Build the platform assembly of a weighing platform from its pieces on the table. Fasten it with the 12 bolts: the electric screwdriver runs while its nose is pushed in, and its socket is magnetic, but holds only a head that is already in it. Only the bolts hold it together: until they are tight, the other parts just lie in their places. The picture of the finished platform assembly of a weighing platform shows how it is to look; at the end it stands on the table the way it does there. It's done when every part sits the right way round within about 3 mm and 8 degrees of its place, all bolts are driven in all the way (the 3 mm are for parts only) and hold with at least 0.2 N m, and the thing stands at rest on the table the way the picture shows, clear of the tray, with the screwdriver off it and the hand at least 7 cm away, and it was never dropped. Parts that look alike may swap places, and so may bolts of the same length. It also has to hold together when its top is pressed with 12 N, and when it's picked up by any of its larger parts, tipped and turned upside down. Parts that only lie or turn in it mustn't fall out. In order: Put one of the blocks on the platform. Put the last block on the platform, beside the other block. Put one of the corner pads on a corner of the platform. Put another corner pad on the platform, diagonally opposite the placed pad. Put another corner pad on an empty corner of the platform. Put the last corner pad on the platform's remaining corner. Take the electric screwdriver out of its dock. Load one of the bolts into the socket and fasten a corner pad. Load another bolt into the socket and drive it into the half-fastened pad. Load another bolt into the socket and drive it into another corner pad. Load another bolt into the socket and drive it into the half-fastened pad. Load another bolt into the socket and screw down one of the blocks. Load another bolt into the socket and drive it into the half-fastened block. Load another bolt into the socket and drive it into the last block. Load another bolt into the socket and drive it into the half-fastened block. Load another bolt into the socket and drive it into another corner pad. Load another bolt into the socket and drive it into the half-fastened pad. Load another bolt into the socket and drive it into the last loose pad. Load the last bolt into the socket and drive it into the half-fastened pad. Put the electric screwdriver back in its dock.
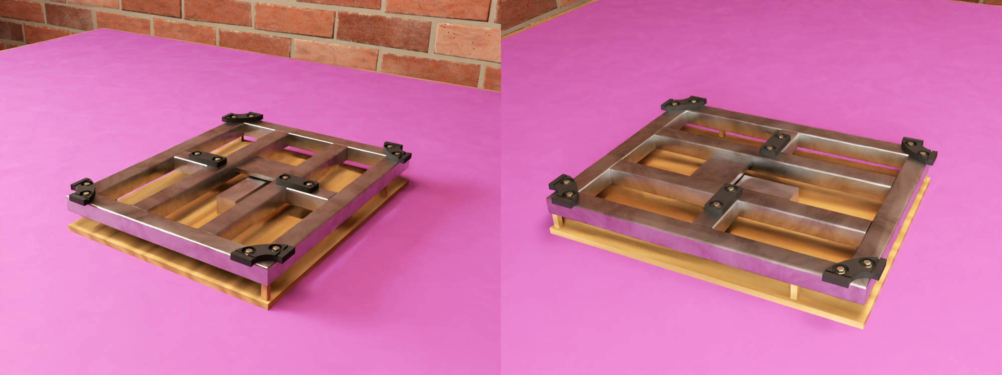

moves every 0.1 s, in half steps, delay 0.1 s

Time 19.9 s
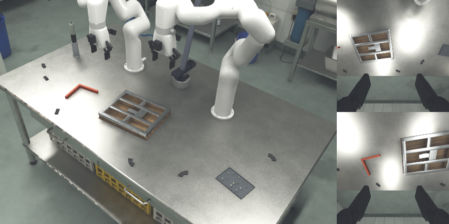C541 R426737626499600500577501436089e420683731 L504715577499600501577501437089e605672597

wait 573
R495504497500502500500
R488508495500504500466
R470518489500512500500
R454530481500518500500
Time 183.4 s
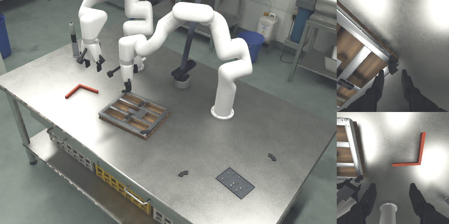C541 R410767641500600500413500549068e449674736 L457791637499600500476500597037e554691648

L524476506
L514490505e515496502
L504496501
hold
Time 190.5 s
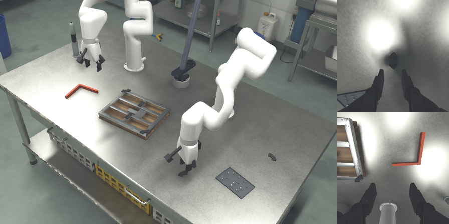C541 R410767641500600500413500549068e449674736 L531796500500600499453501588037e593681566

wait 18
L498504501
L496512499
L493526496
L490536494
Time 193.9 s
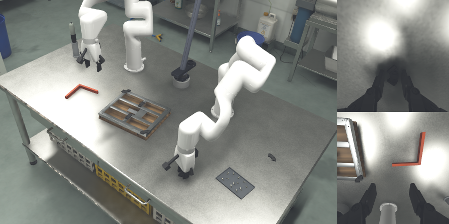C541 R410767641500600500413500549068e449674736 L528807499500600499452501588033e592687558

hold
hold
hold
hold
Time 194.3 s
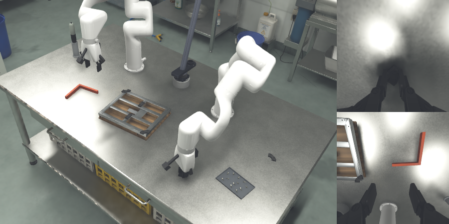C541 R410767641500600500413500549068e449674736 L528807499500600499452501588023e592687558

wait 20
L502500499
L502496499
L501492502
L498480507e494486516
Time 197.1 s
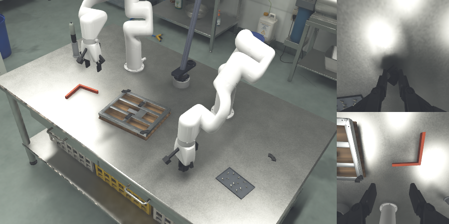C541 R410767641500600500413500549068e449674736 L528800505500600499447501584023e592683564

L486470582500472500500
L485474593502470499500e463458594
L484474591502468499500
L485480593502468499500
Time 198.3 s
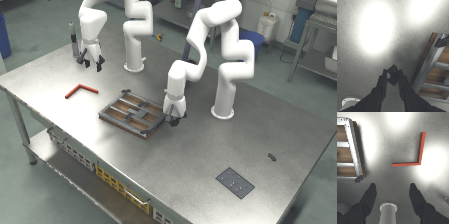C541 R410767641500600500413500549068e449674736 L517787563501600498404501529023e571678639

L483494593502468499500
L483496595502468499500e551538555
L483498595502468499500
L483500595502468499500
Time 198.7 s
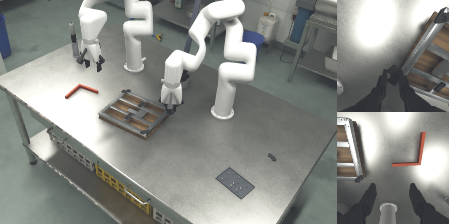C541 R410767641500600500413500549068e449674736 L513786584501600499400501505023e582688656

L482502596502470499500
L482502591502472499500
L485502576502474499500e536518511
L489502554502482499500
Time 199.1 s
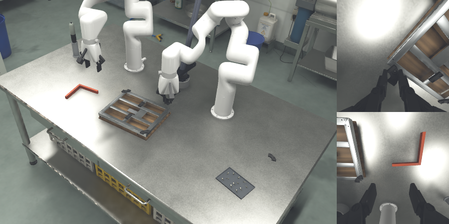C541 R410767641500600500413500549068e449674736 L510787603501600499402501482023e593697664

L495500528502490499500
L499498513
hold
L500500500
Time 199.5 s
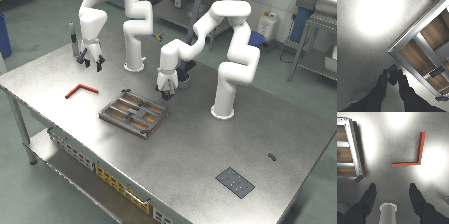C541 R410767641500600500413500549068e449674736 L509787609501600500403501476023e597698665

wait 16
L499502498
L500506492
L504514482
L507522471
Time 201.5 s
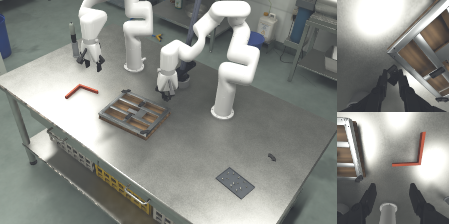C541 R410767641500600500413500549068e449674736 L509787608501600500403501476023e596698664

L507528465
L508530467501500502500
L507528473
L502522485
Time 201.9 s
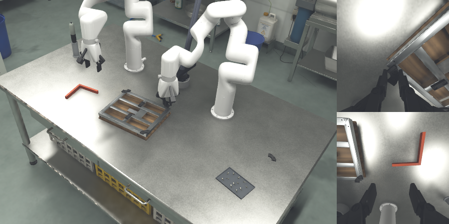C541 R410767641500600500413500549068e449674736 L510793602501600500403501476023e590695663

L501516496
L502512499
L500508500
L500506500
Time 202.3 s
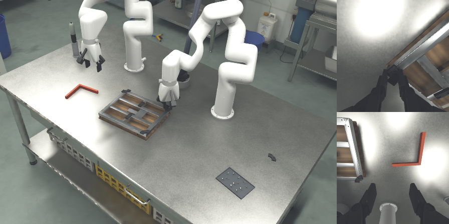C541 R410767641500600500413500549068e449674736 L511797600501600500403501476023e587694662

L501508502
hold
L501510502
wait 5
L501506502
L501500502
L499498502
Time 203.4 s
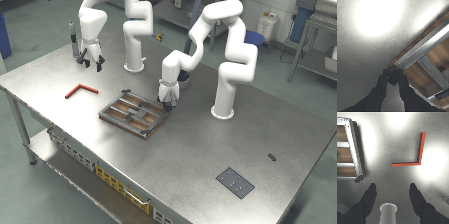C541 R410767641500600500413500549068e449674736 L511797600501600500403501476023e587694662

L499500502
L499502502
L499506502
hold
L499506502
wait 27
L501506502500500500515
L501506502500500500514
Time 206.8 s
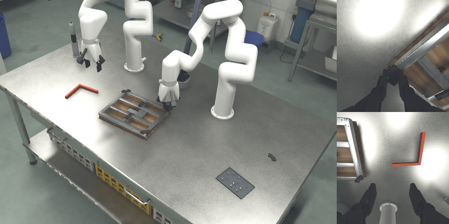C541 R410767641500600500413500549068e449674736 L511797600501600500403501476023e587695663

hold
hold
hold
L501500502
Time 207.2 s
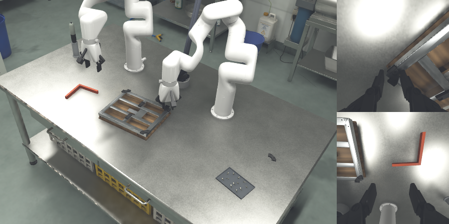C541 R410767641500600500413500549068e449674736 L511798600501600500403501476036e587695663

L501496502
L499486504
L498474509
L495462520
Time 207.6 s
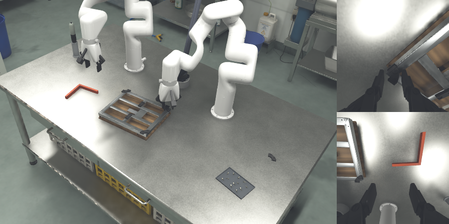C541 R410767641500600500413500549068e449674736 L511797600501600500403501476037e588695663

L491456537
L490460540
L493472527
L497486513
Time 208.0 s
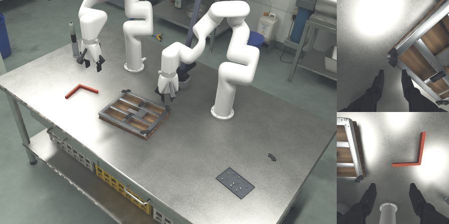C541 R410767641500600500413500549068e449674736 L509788607500600500403500476037e596698665

hold
hold
hold
hold
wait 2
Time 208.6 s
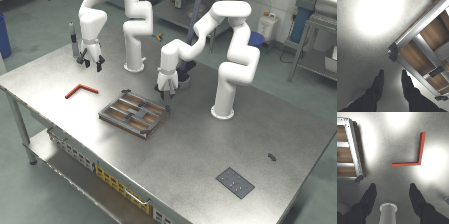C541 R410767641500600500413500549068e449674736 L509786609501600500403501476037e597698665

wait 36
L500500494
L504500482
L510502458500498500500
L516504436
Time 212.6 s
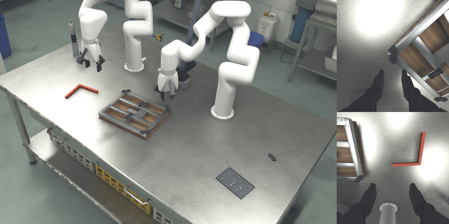C541 R410767641500600500413500549068e449674736 L509786606501600500403501476037e596698665

L522504420500496500500e461478485
L527502412
L530502409500498500500
L533504405500496500500
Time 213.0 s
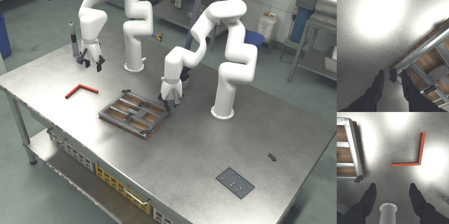C541 R410767641500600500413500549068e449674736 L515787588501600500404501474037e587694662

L532506407500496500500
L535506404498496501500e442466453
L537504406498496501500
L542504408
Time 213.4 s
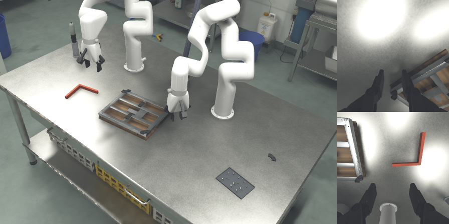C541 R410767641500600500413500549068e449674736 L522788567501600501404501471037e574687654

L545504412498496501500
L551506417e468472434
L554506420498496501500
L560506420
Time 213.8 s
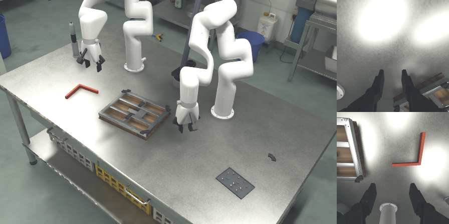C541 R410767641500600500413500549068e449674736 L533789548500600501405501468037e564681640

L566504427498496499500e490478430
L572506434498494499500
L580506442
L586506451500496500500
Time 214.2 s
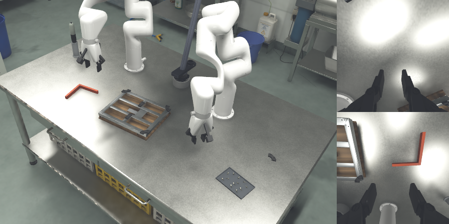C541 R410767641500600500413500549068e449674736 L548791533500600501406500465037e562675624

L589508462499496498500e515488455
L595508469498496499500
L596508481500496500500
L601506482500494500500
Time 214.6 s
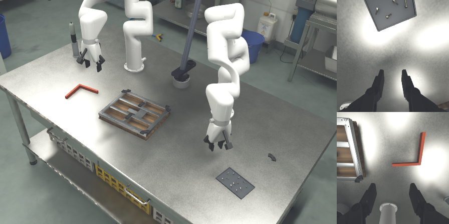C541 R410767641500600500413500549068e449674736 L568792525500600500407501463037e565673613

L596504489
L600502495498496499500e521494478
L598504501
L599508505499496498500
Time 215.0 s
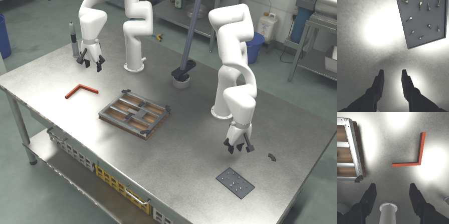C541 R410767641500600500413500549068e449674736 L590793523500600500409500460037e569671606

L599506505499496498500
L597502508500496500500
L598502510500496500500
L598504512499496498500
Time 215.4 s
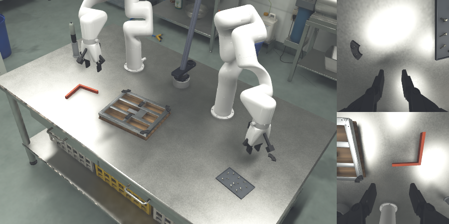C541 R410767641500600500413500549068e449674736 L612794525500600500410500457037e576670601

L593506515
L582504514499498498500
L559504512
L537502507
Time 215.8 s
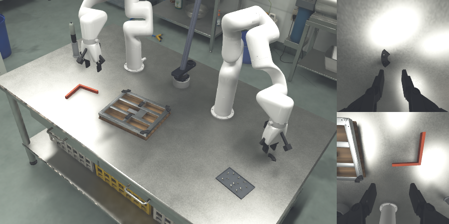C541 R410767641500600500413500549068e449674736 L631795528501600500411501455037e586670597

L515502502
hold
hold
hold
hold
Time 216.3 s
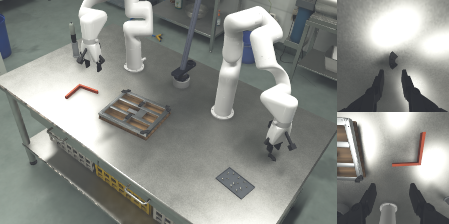C541 R410767641500600500413500549068e449674736 L634796528501600500411501455037e589670597

hold
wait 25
L501506496
L502514493
L504526493500498500500
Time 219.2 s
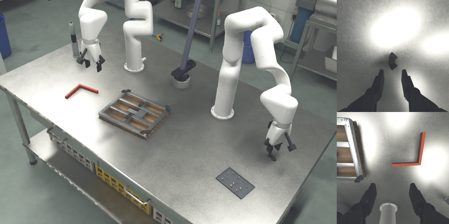C541 R410767641500600500413500549068e449674736 L634797528501600500410501455037e589670596

L506534490
L502534493
L502526493500500500500e533508485
L501522496
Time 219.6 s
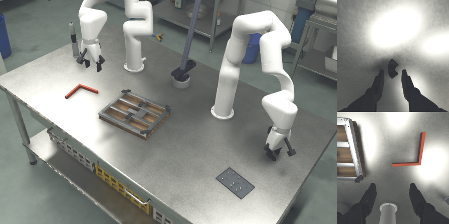C541 R410767641500600500413500549068e449674736 L635803526501600500411501455037e599672594

L500516500
L498512501
L499506498
L500504500
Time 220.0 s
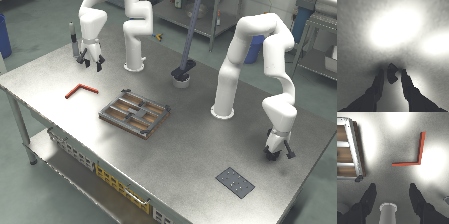C541 R410767641500600500413500549068e449674736 L635807526501600500411501455037e604673592

hold
hold
L500500500500500500477
hold
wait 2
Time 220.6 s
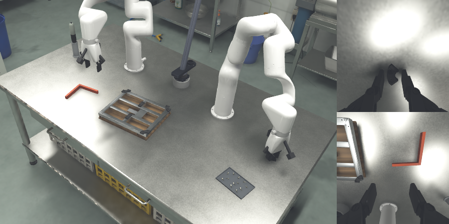C541 R410767641500600500413500549068e449674736 L635807526501600500411501455037e604673592

hold
hold
hold
hold
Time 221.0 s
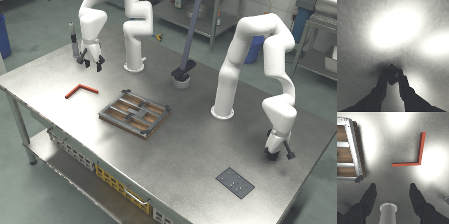C541 R410767641500600500413500549068e449674736 L635807526501600500411501455023e604673592

hold
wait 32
R497498505 L500496500
R493494512500502500488 L498490501
R487488528500504500500 L494480500
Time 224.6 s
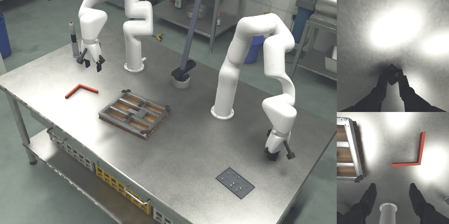C541 R410767641500600500413500549068e449674736 L635807526501600500411501455023e604673592

R477482547500504500500 L486472502
R470476566500506500500 L467468500500502500500
R464470577502508499500 L441474503
R460466583502508499500 L418478503
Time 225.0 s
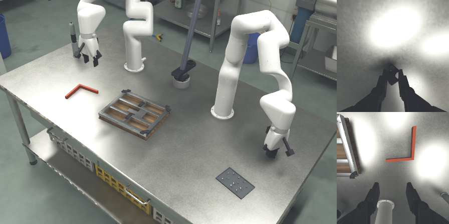C541 R405763651500600500414500552056e451678745 L631801526501600500411501455023e596671594

R460466583500508500500e526532551 L406484506500502500500
R460468583500508500500 L400486505500504500500
R458470583502510499500 L398488506e434504540
R459474581502508499500 L400488505500502500500
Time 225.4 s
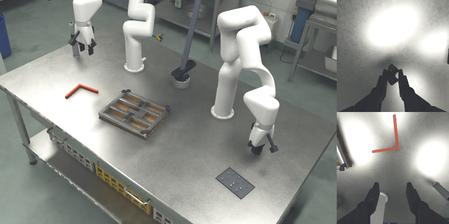C541 R396756669500600499418501557056e458685757 L612797527501600500410501457023e578670600

R456476584502508499500e524520521 L400490505501504502500
R458478583502508499500 L404490506501504502500
R460480585502510499500 L403492509
R462480582502510499500 L401490509500502500500e478510543
